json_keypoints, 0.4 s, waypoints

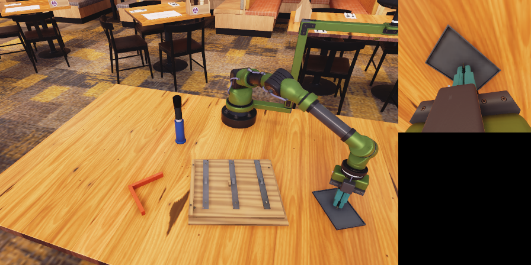R 410 414 17, 11 -2 -99, -23 -97 0, 6. Camera 1059 164 720, -75 -26 -60, -31 95 -2
{"arm": {"points": [396.9, 417.2, 135.9, 412.9, 427.0, 16.6, 406.9, 401.6, 16.6]}}

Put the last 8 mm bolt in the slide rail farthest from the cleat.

{"arm": {"points": [394.1, 412.0, 158.4, 408.0, 412.1, 38.8, 405.2, 392.1, 40.1]}}
